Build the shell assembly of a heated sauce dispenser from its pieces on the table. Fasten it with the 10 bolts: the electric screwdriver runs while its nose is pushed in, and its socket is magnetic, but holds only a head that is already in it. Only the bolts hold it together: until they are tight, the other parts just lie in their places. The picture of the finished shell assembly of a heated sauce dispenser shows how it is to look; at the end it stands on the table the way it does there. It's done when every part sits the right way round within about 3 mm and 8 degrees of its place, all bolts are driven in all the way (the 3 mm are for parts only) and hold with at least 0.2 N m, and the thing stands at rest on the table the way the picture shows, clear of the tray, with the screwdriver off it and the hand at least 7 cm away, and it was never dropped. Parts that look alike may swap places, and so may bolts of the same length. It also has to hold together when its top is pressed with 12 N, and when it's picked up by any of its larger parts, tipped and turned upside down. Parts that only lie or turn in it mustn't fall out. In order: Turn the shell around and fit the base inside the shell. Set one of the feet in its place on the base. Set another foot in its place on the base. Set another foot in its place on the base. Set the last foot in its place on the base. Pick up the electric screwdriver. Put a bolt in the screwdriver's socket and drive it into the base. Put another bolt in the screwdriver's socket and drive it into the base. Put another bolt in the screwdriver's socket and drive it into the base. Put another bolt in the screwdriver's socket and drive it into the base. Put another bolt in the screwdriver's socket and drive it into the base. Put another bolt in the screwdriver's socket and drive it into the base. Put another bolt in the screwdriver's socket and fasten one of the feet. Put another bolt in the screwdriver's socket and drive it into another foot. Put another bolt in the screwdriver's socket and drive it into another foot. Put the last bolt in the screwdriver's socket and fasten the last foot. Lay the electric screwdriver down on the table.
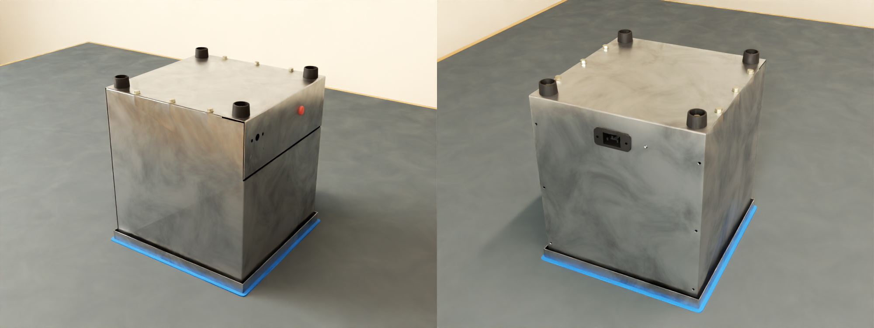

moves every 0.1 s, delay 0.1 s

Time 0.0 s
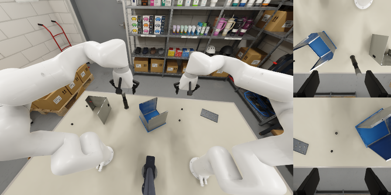C547 R566626380500600500401500511089e619568288 L467605361500600500401500511089e399564283

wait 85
R497500500500501500460 L499501501500497500460
R492501500500504500460 L497502503500492500460
R483503501500507500460 L493504507500484500460
R474505502500511500460 L489506511500476500460
R464506503500515500460 L485509515500467500460
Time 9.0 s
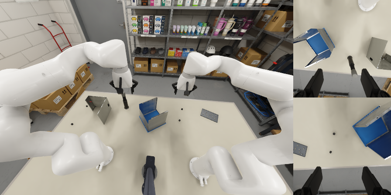C547 R561627380500600500402500518075e616566288 L465606363500600500400500494071e400564282

R457507503500519500460 L483510518500460500460
R452508503500520500467 L481511520500456500464
R451508503501521500500 L480511519500455500500
R450508504501521500500 L479511519500454500500
R451509504500521501500 L479511519500454500500
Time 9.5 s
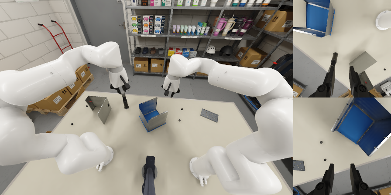C547 R538630382501600500414501550029e595561290 L455612373500600500431500428026e405563280

R451509504500521501500e429506491 L478511518501455500500
R451509504501522501500 L478512518501454500500
R451511503501521500500e445516498 L477512517500454500500
R453512504500520500500 L477511517500454500500
R455514502500517501500 L476510517500454500500
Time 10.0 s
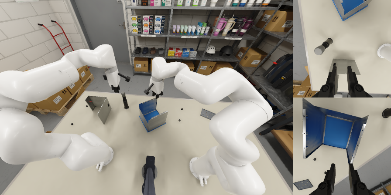C547 R513635383501600500438501579028e562565287 L444618382500600500505500400022e411562281

R462514502500514501500e470517504 L477511515500454500500
R472513503500510501500 L475512515500454501500
R481510501500505501500 L475512513501455501500
R492506502 L474512513501454501500
R497502501 L474511511501455500500
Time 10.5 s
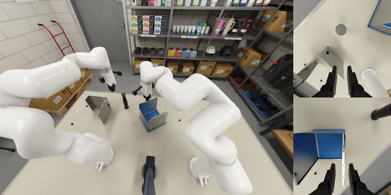C547 R498642384500600499454501589028e546573289 L431624389499600500577500437022e416561284

L475512511500455500500
R500500500 L474513510500456500500
L474513510500455500500
R500500500 L473512509500455500500
L474512510501455500500
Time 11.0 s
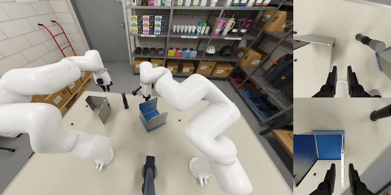C547 R497642384500600500454500589028e546573289 L417630395500600499599500514022e419560288

L474512509501455500500
L474514509500454500500
L474514509500455500500
L474514510500456501500
L473515509500458501500
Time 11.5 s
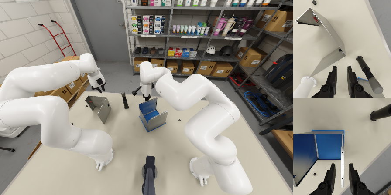C547 R497642384500600500454500589028e546573289 L404637399500600500558500581022e420560294

L477517508500465500500
L478518507500473500500
L484517506501484500500
L489514504501492501500
L493510502
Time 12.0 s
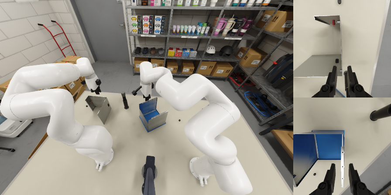C547 R497642384500600500454500589028e546573289 L393645403500600500513500599022e420560302

L497505501
L499501500500500500500
hold
hold
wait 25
R500502500 L500503499
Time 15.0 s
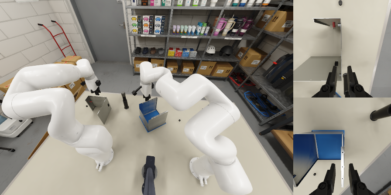C547 R497642384500600500454500589028e546573289 L392647404500600500511500599022e420560304

R500506500 L500506499
R500511500 L501512498500499500500
R500514500 L501516498
R500516501 L501520497500499500500
R500517501 L501519498500499500500
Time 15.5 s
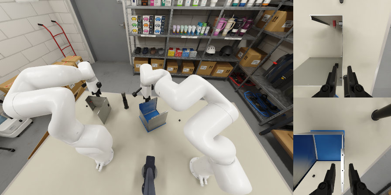C547 R497646384500600499454500589028e546574289 L392653403500600499510501599022e420560304

R501517500 L501518499
R501516500e494504498 L501516499
R500514500 L500513500
R499515499 L500511500
R501513500 L500508500
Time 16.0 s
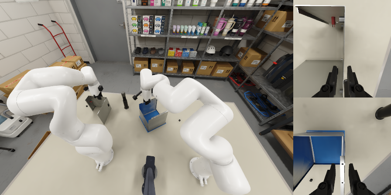C547 R497655384500600499454500589028e543575289 L393661403500600499509501600022e420561307

R500510500 L500504500501500500478
R500507500 L500502500
R500506500
hold
hold
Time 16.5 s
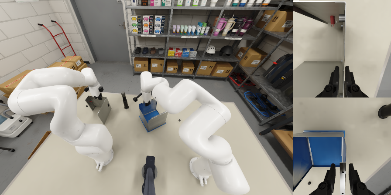C547 R497659384500600499454500589028e542576289 L393663402500600500509500600008e420561308

hold
R500499500501500500472
hold
R499500500500500500500
hold
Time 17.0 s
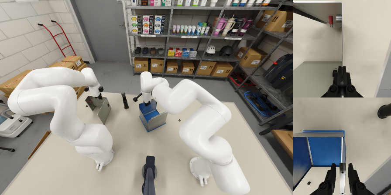C547 R497659384500600500454499589022e542576289 L393663403500600500510500600000e420561308

hold
hold
hold
hold
hold
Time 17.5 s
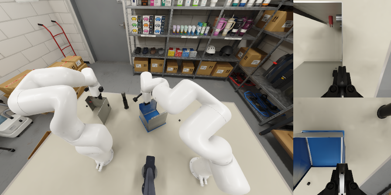C547 R497659384499600501454499589007e542576289 L393663402500600500510500600000e420561308

hold
hold
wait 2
L500499500
L500497500
L500494500
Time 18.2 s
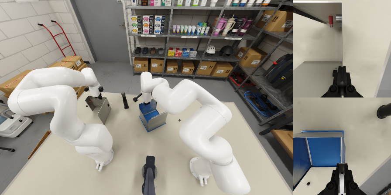C547 R497659384499600501454498589007e542576289 L393663402500600500509500600000e420561308

L500490500
L499486501
L499482501499500500500
L499481501
L500483500
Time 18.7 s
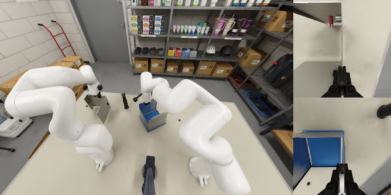C547 R497659384499600501454498589007e542576289 L392657402500600500509500600000e420561306

L501487500
L501491500
L500495501
hold
hold
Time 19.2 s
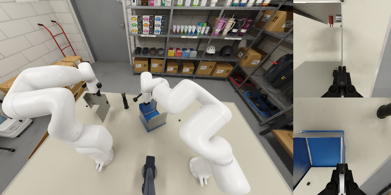C547 R497659384499600501454499589007e542576289 L393653403500600500509500600000e420560304

hold
hold
hold
hold
hold
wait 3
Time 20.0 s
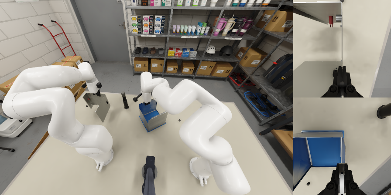C547 R497659384499600501454499589007e542576289 L393653402500600500509500600000e420560304

hold
hold
hold
hold
hold
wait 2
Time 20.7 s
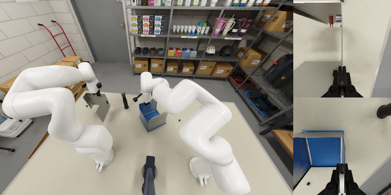C547 R497659384499600501454499589007e542576289 L393653402500600500509500600000e420560304

hold
hold
hold
hold
hold
L500498500
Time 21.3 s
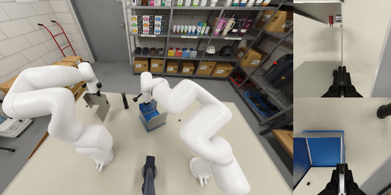C547 R497659384499600501454499589007e542576289 L393653402500600500509500600000e420560304

R500498499 L500495500
R501496499 L500490500499502500500
R501493500 L500483500500506500500
R502489500498501499500 L500479500500510500500
R503486502498505499500 L499475500500513500500
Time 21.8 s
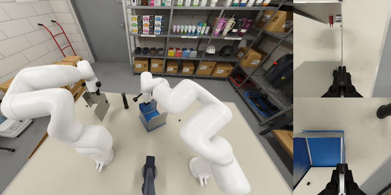C547 R497659384499600501454498589007e543576289 L393649402500600500515500599000e420560303

R505483504499509499500 L500472500499516500500
R508486506499512499500 L500472499499517500500
R509489506499515499500 L501473498499519500500
R512494507499517499500e496503501 L500475497500518500500
R512495506499518499500 L501475496500518500500
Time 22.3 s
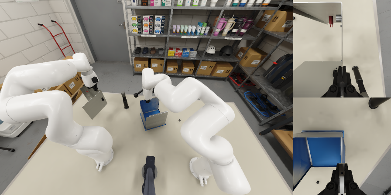C547 R501653387500600501474499596007e543575289 L392635402500600499544500590000e420560300

R513496505498518499500 L501475494500518500500
R514497504498518499500 L502478491499519500500
R515498504498518499500 L502480487499519500500
R513498502498518499500e498501498 L503485484499518501500
R513498502498518499500 L504490480500518501500
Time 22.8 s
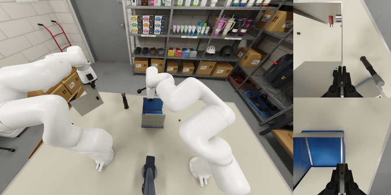C547 R507653389500600500507500600007e543576289 L393624397500600499572500570000e420560295

R513498501498518500500 L505492477500519500500
R514498500498518500500 L504493476499518500500e495503474
R514498498498518500500 L504495476499518500500
R514497498498518500500e499500494 L504496476499518500500
R514497497498518500500 L505495476500518500500
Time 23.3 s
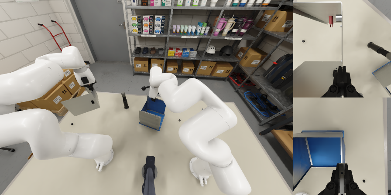C547 R514653389500600500540500592007e542576288 L396621385500600500591500542000e418561282

R514498496498519500500 L505494475500519500500
R513499495498518500500 L504495475499518500500
R513499494499518500500 L503495475499519501500
R512498493499518500500 L504494475500519501500
R511498492498518501500e498501489 L505494476500519500500
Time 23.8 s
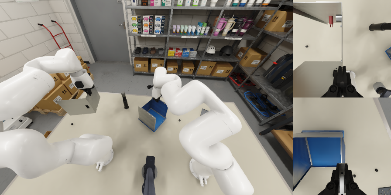C547 R521653387501600500569500572007e542575284 L398619372500600500600500509000e416564269

R512497492498519501500 L504495476499518500500
R511498491498519501500 L504495476499518500500
R509498490498518500500 L505495476500518501500
R510499490499518500500 L504495478500517501500
R509497490499518501500 L503496482500514500500
